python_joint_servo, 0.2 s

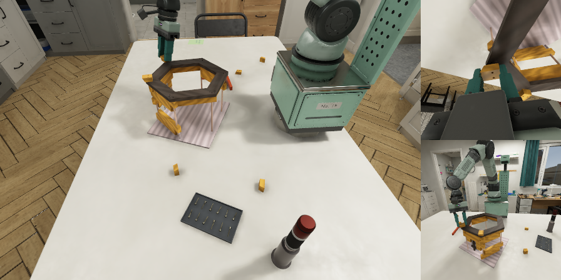R joints 3 40 -23 100 42 43 91, 515 -165 218, 21 15 -97, -60 80 0, 31. Camera 395 648 584, -4 -70 -72, -100 7 -1
arm.servo_j([0.057, 0.692, -0.401, 1.745, 0.732, 0.742, 1.584])
arm.gripper.move(0.031)

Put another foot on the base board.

arm.servo_j([0.058, 0.694, -0.400, 1.745, 0.734, 0.741, 1.582])
arm.gripper.move(0.022)
